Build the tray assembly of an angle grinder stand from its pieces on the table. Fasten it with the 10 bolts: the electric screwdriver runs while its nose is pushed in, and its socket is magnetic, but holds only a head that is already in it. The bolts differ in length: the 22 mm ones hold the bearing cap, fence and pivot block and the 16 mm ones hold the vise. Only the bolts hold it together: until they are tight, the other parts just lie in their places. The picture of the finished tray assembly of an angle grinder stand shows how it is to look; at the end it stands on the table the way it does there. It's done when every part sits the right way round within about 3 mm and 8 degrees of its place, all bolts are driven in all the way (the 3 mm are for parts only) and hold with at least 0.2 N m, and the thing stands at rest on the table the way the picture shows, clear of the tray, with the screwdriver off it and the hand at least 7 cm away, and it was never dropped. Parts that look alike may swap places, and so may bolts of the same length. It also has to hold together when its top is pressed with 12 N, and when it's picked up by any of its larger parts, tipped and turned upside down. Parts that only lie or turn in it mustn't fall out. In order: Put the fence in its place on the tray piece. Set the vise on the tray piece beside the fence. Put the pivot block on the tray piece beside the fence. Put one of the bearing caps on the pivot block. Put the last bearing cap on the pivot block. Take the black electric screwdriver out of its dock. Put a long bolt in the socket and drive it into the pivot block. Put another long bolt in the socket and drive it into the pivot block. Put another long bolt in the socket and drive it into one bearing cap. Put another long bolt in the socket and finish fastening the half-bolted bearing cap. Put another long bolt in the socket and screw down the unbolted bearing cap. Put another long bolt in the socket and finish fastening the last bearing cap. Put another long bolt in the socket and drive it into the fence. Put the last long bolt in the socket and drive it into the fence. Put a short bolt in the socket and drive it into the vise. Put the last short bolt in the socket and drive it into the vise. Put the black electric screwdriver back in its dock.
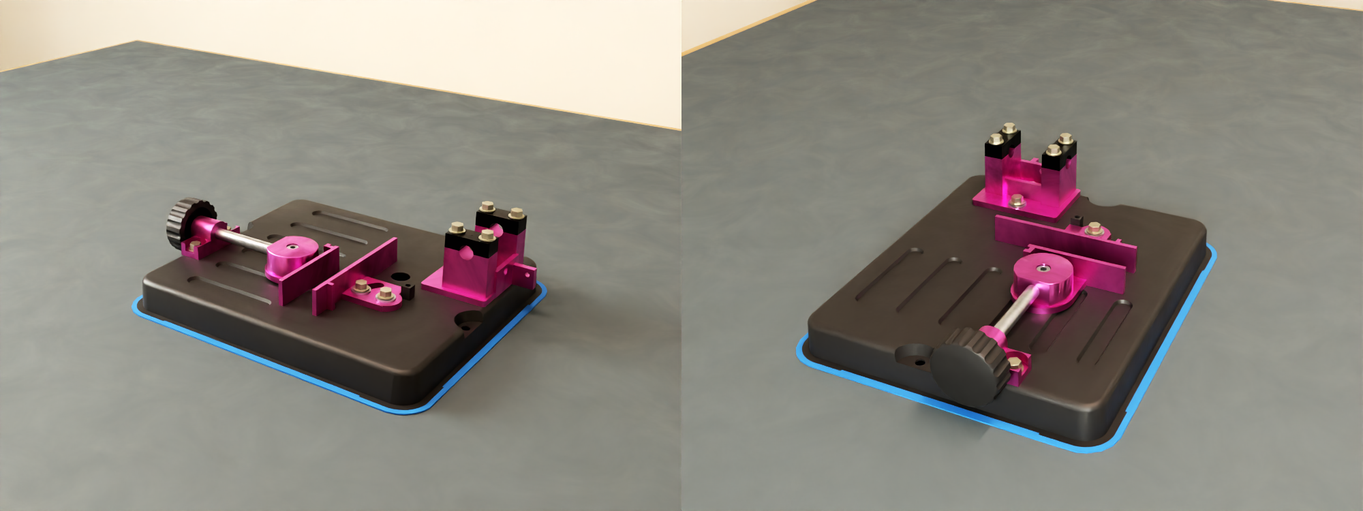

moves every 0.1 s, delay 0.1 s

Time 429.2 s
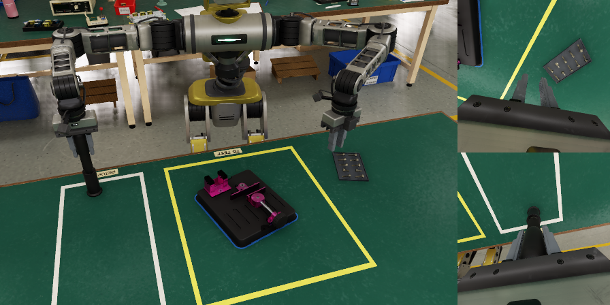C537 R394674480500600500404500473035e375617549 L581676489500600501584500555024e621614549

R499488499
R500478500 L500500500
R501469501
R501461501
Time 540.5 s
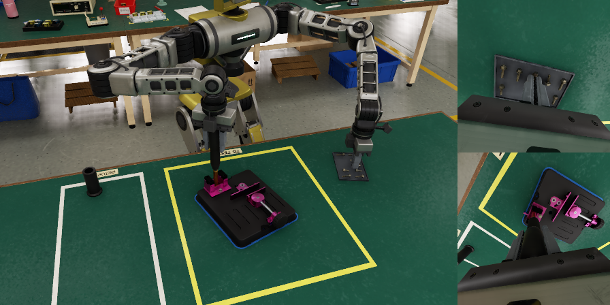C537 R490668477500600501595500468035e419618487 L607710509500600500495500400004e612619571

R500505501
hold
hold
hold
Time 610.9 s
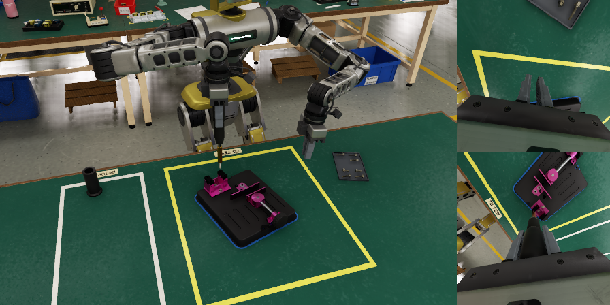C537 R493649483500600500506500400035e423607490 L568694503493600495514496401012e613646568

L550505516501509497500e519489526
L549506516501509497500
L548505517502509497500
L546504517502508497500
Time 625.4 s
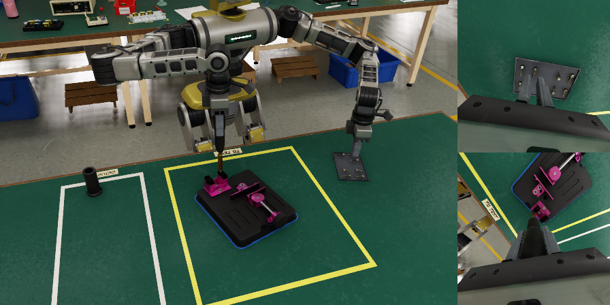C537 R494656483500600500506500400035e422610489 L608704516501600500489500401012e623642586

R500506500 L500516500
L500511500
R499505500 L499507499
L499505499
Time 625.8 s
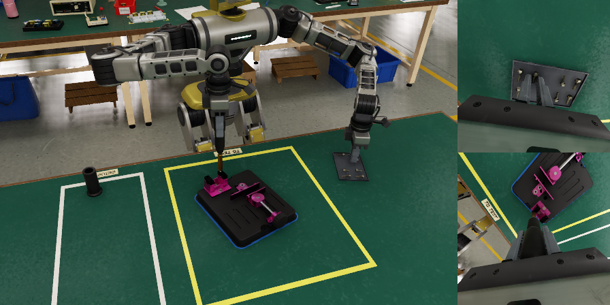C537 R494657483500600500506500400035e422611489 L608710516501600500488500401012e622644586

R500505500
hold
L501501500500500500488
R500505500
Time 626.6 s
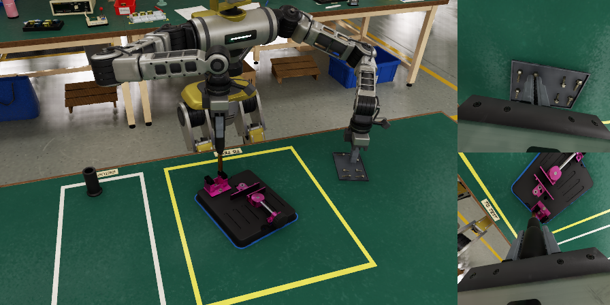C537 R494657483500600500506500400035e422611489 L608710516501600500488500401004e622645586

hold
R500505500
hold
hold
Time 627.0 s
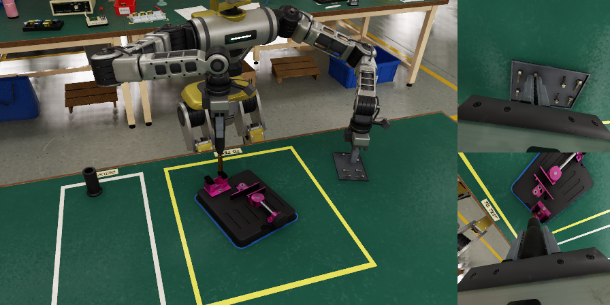C537 R494658483500600500506500400035e422611489 L608710516501600500488500401004e622645586

hold
hold
R500505500
hold
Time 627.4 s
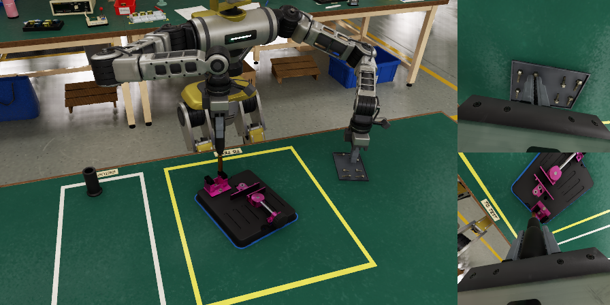C537 R494658483500600500506500400035e422611489 L608710516501600500488500401004e622645586

hold
R501505500
hold
hold
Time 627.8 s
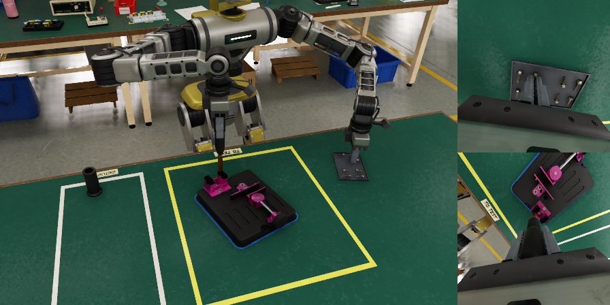C537 R494658483500600500506500400035e423611489 L608710516501600500488500401004e622644586

R500505500
hold
R500506500
hold
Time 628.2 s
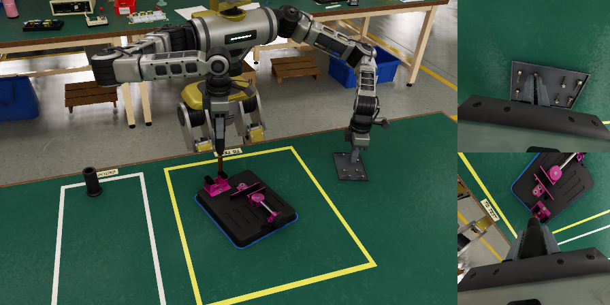C537 R494658483500600500506500400035e422611489 L608710516501600500488500401004e622644586

hold
hold
R500505500
hold
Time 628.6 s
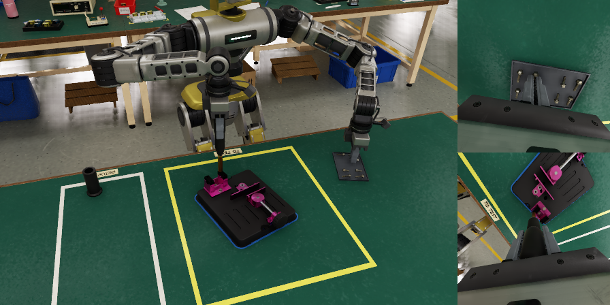C537 R494658483500600500506500400035e422611489 L608710516501600500488500401004e622645586

R500505500
hold
hold
hold
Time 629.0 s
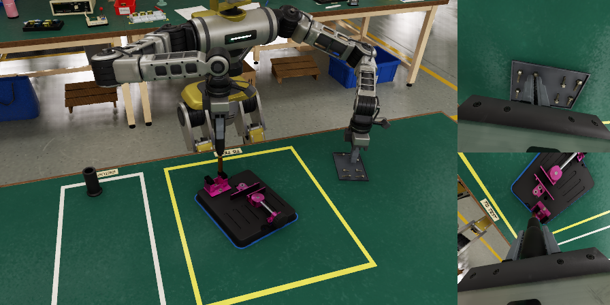C537 R494659483500600500507500400035e422611489 L608710516501600500488500401004e622644586

hold
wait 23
L500500500
R500503500 L500496499
R500501500 L499491499500501500500
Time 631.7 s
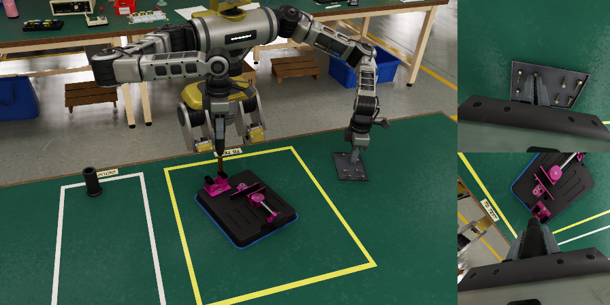C537 R494658483500600500506500400035e422611489 L608710516501600500488501401004e622644586

R500498500 L496487498497504500500
R500494500 L492485497494507500500
R500487501 L487485493489511499500
R501479501 L483487491485515499500
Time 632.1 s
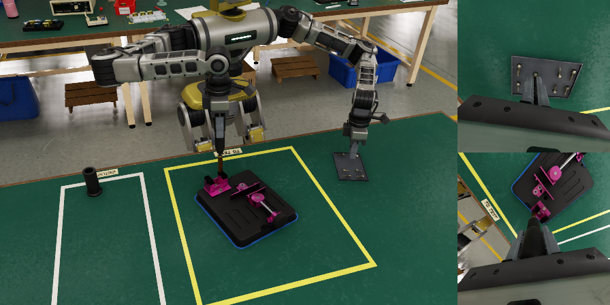C537 R494656483500600500506500400035e422610489 L604704515501600491478491403004e623642589

R500477501 L478491490483518498500
R499479500 L476494488481520496500
R500484500 L475494487480520495500
R503490501 L475493488480520494500
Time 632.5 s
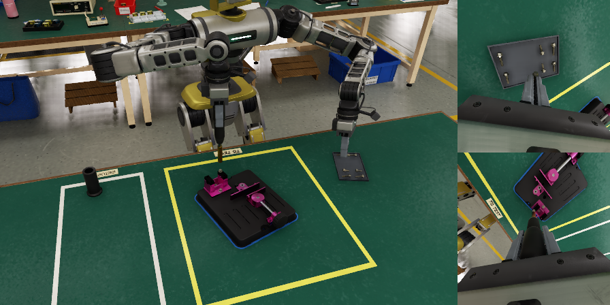C537 R494647483500600500506500400035e423607489 L594700510499593464451469419004e624643595

R510494502e509493498 L476493488480519492500e501501510
R518496503 L475493488480518490500
R529496506 L476493489479518489500
R539494508 L476493489479517488500
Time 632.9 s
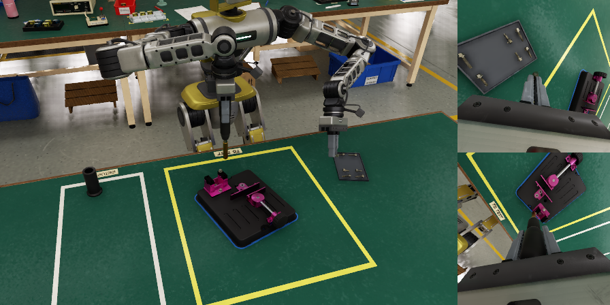C537 R501645484500600500506500400035e431604487 L583697505498579438426457448004e624645599

R547494510 L477493489480515487500
R551494511 L476492489480514486500
R552494512 L476491489479513484500
R553492512e552488502 L475491489479512483500
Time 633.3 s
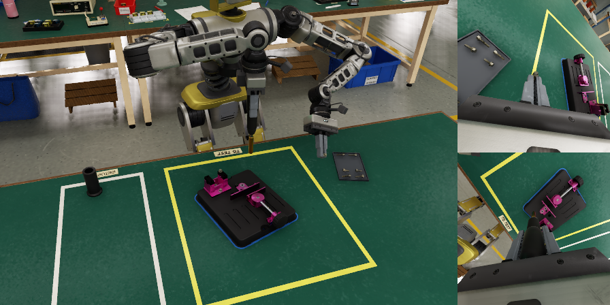C537 R523643489500600500506500400035e452601484 L573694500496557418410463478004e621652600

R553491511 L476491490479511483500
R552492511 L476491491479510482500
R548496511 L477491491480508482500
R544499509 L479491492482506484500
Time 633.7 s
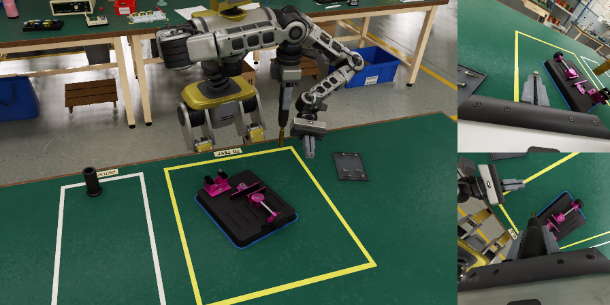C537 R545640493500600500506500400035e474597487 L563690496495531405401485501004e615661600

R535504506 L483493494485504487500
R525508504 L488495496489502490500
R513510502 L493497498494501495500
R505509500 L497499500498501498500
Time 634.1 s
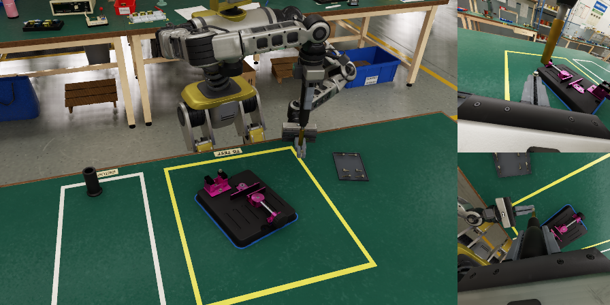C537 R556643495500600500506500400035e485599491 L557688494494515401400500506004e611667599

R501505499
hold
hold
hold
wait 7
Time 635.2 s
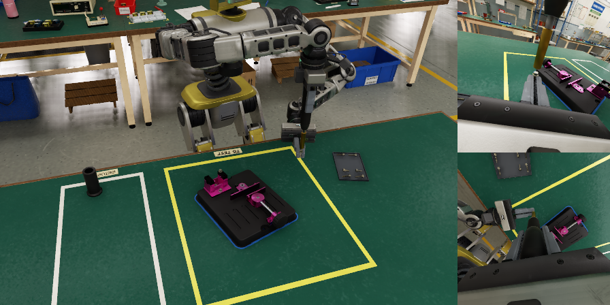C537 R557645495500600500506500400035e485600491 L557688495494515401400501507004e611667599

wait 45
R500500501
R499503501
R499505501
R499505500
R500504500
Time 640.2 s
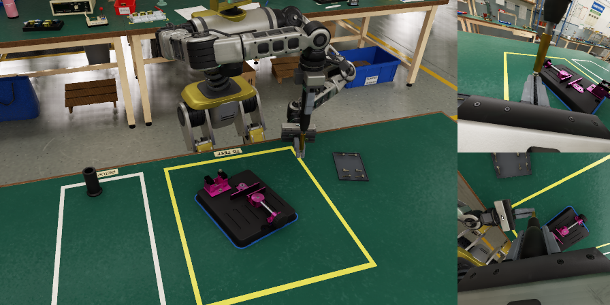C537 R556647495500600500506500400035e485601490 L557688495494515401400501507004e611667599

R500503500 L500499500
R500502501500494500500
R500501500500479500500
R500501500500466500500
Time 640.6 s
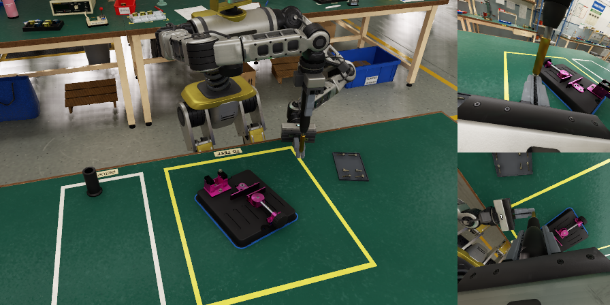C537 R557648495500600500520500402035e485601490 L557688495494516401400501507004e611667599

R500501500500461500500
R500502500500460500500
R500502500500460500500
R500501500500461500500
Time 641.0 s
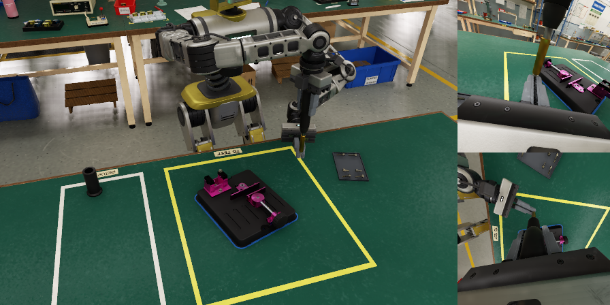C537 R557648495500600500571500430035e485603490 L557688494494515401400501507004e611667599

R500500500500461500500
R500500500500470500500
R500501500500494500500 L500500500
R500500500500511500500
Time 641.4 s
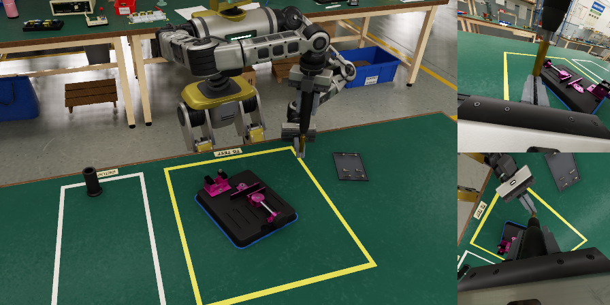C537 R557649495500600500592500460035e485604490 L557688494494515401400501507004e611667599

R500500500500510500500
R500500500500504500500
hold
hold
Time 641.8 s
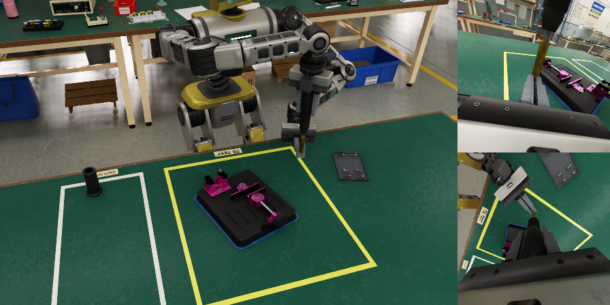C537 R557649495500600500588500452035e485604490 L557688494494515401400501507004e611667599

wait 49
L500500500499500500514
L500500500499500500508
hold
hold
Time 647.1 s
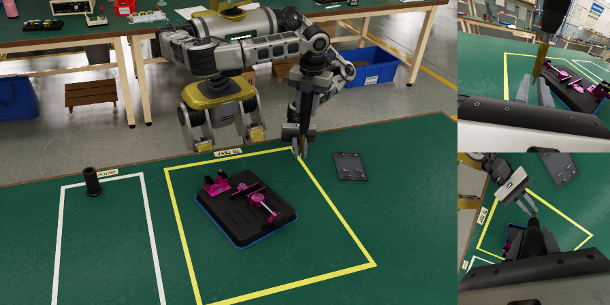C537 R557649495500600500588500452035e485604490 L557688494494514401400501507012e611667599

R500497501 L500500502
R500494500 L500499506501500500500
R498490499 L502499511502499502500
R493488498 L505500514505499504500
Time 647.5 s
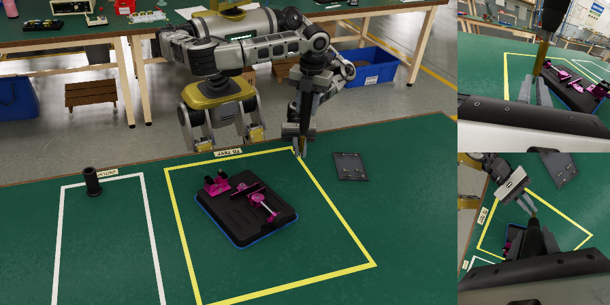C537 R557648495500600500588500452035e485603490 L557687496494515401400500507012e611666601

R484489495 L508502515509498508500
R472491492 L513504514513496512500
R463494489 L516505512516494515500
R456497487 L518506511519493516500
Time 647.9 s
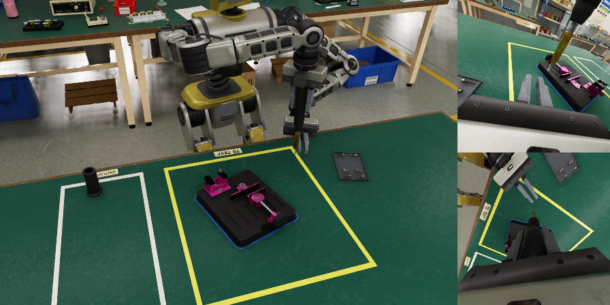C537 R548644493501600500588499452035e474602486 L562689502495530405401486501012e616660605

R452499486 L520507511520492517500
R450500486e451501493 L520507511521490517500
R449500485 L520506511521488517500
R449499483 L519506511521487516500
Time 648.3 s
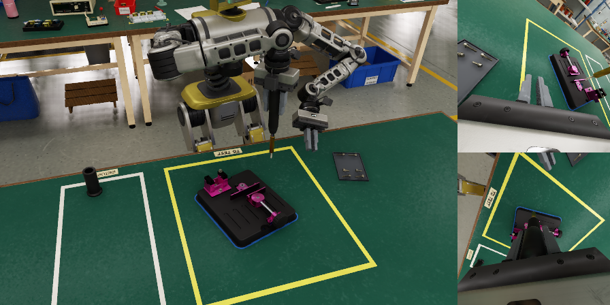C537 R527644487501600500588499452035e453604483 L570691507496556417409464480012e622651605

R451500483 L519507512521486515500
R453502485 L519507513521485514500
R458503488 L520506513521484512500
R466505490 L520505512521484511500
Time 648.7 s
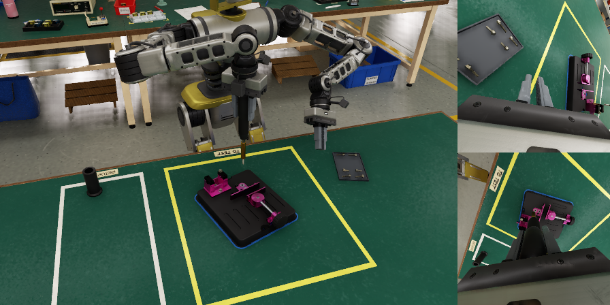C537 R506645480501600500588499452035e433607485 L579694512498578437425457449012e624645603

R477507493500500501500 L520505512520483510500
R488508497 L520505514520481509500
R495506499 L520504514521480507500
L520503513521480505500
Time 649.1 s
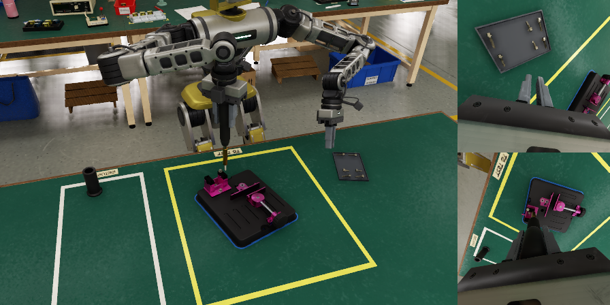C537 R497648478500600500588500452035e427609487 L587696518499593463449468420012e625642599

R500500500 L520503512520481504500
L518503512518482503500
L515502510515484501500
L512501507511488500500
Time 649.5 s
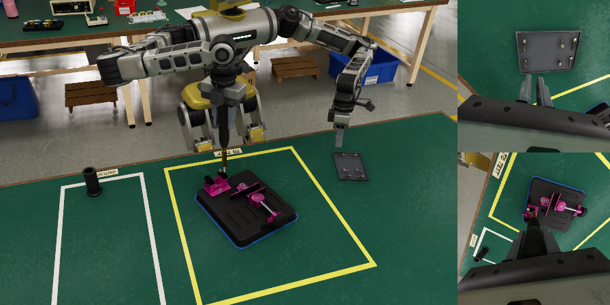C537 R497649478500600500588500452035e427610487 L596697523500600491475491404012e624642593

L507501505508492500500
hold
L501500500
hold
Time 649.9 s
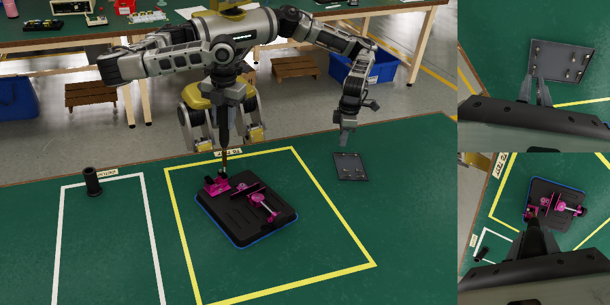C537 R497649478500600500588500452035e427610487 L598697524501600501485501401012e624642591

hold
hold
hold
hold
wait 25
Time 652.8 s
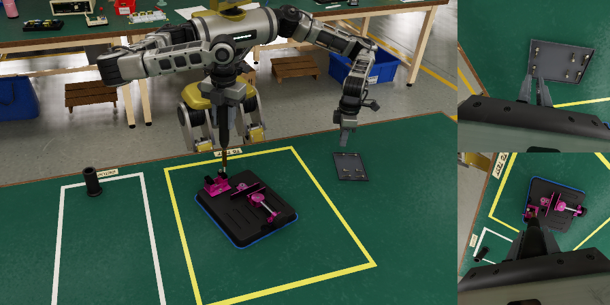C537 R497649478500600500588500452035e427610487 L598697524501600501485501401012e624642591

hold
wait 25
R500500500
hold
R500502500
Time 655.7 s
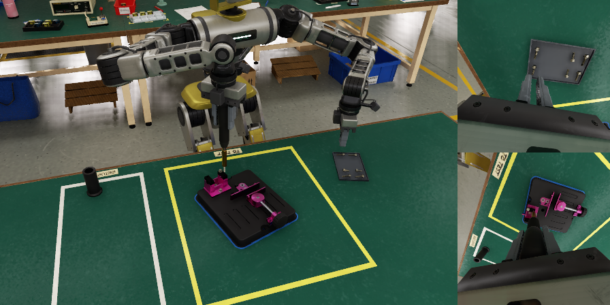C537 R497649478500600500588500452035e427610487 L598697524501600501485501401012e624642591

R500504500
R500505500
R500505500
R501505500
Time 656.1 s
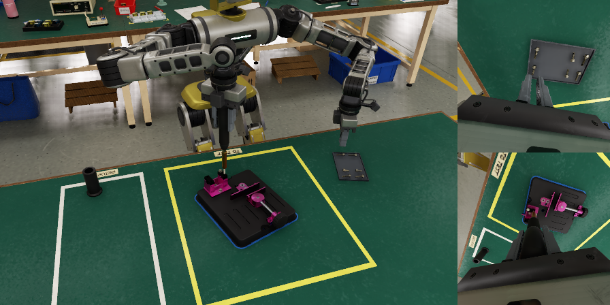C537 R497651478500600500588500452035e427611487 L598697524501600501485501401012e624642591

R501504500
R500502501
hold
R500500500
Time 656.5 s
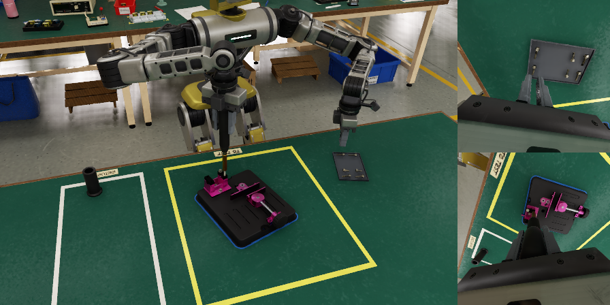C537 R497653478500600500588500452035e427611487 L598698524501600501485501401012e624642591

hold
hold
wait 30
R500500500 L500501501
R500502500 L500506500500499500500
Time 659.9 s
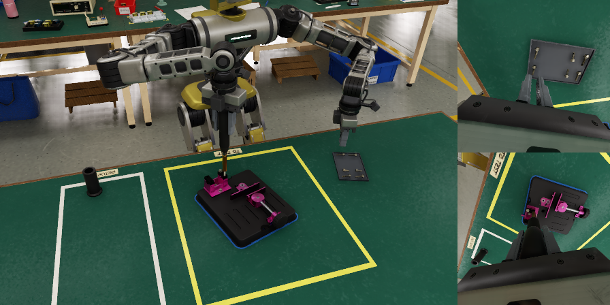C537 R497653478500600500588500452035e427611487 L598698524501600501485501401012e624642591

R500504500 L500512500
R500506500 L499517500500499500500
R500506500 L498519500500498500500
R500505500 L498518500
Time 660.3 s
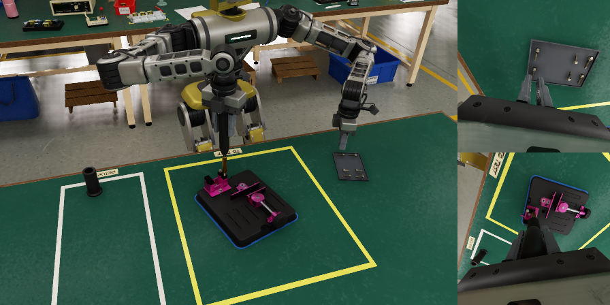C537 R497655478500600500588500452035e427613487 L598703524501600501486501401012e623645591

R500504500 L499514500
R500506500 L500510500
R500507500 L500506499
R500506500 L500503496
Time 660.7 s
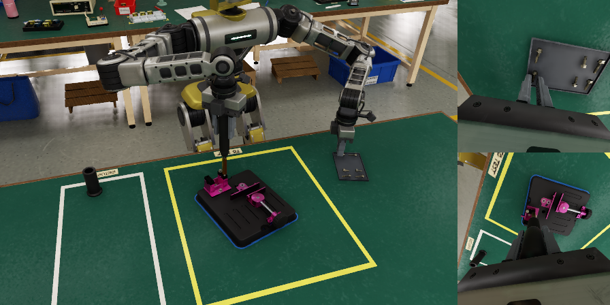C537 R497657478500600500588500452035e427613487 L598709524501600501487501401012e622646591

L500501495
R500505500 L500499495
L500500497
R500505500 L500501499
